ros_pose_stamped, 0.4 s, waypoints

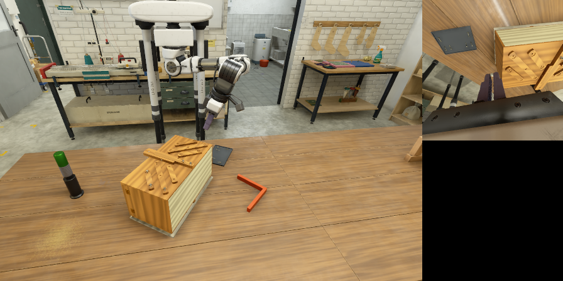R 753 101 987, -11 -32 -94, 91 -41 4, 6. Base. Camera 1471 -5 1380, -83 14 -54, 16 99 2
pose: {position: {x: 0.7532, y: 0.1014, z: 0.9867}, orientation: {x: 0.830, y: 0.531, z: -0.132, w: 0.108}}
gripper: {position: 0.0062}
base: {forward: 0.0000, left: 0.0000, turn_left: 0.000}

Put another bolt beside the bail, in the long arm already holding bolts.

pose: {position: {x: 0.8150, y: 0.0143, z: 1.0382}, orientation: {x: 0.854, y: 0.516, z: 0.071, w: -0.017}}
gripper: {position: 0.0002}
base: {forward: 0.0000, left: 0.0002, turn_left: 0.000}
